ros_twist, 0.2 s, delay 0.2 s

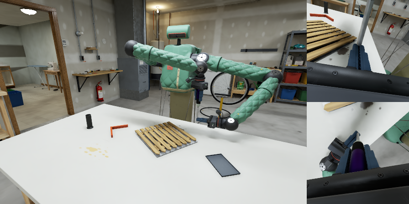R 530 336 246, -2 2 -100, -56 -83 0, 30. L 526 348 92, -1 -100 -7, -100 1 1, 2. Base. Camera 1536 539 539, -83 -46 -31, -48 88 0

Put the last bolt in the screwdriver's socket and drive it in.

right_twist: {linear: {x: 0.000, y: 0.000, z: 0.000}, angular: {x: 0.00, y: 0.00, z: 0.00}}
right_gripper: {position: 0.019}
left_twist: {linear: {x: -0.002, y: 0.000, z: 0.004}, angular: {x: -0.01, y: -0.02, z: 0.00}}
left_gripper: {position: 0.004}
cmd_vel: {linear: {x: 0.000, y: 0.000}, angular: {z: 0.00}}
